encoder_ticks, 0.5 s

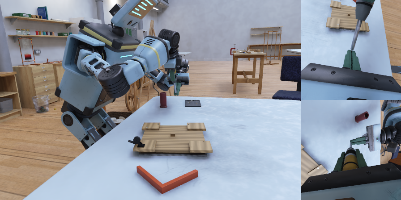R joints 98 43 -48 111 -80 91 -115, 471 -135 227, -3 53 -85, 1 85 53, 30. L joints 75 16 -45 106 71 -78 155, 469 -61 127, 0 -76 -65, -100 0 0, 1. Torso joints 362. Base. Camera 694 -1209 385, -30 92 -24, 95 30 -4
3161,2541,1502,3316,1133,3089,737,30,2899,2226,1530,3258,2859,1163,3809,1,362,0,0,2048

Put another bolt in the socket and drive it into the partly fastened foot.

3154,2538,1498,3319,1126,3082,738,0,2899,2224,1533,3260,2861,1167,3809,0,362,0,0,2048
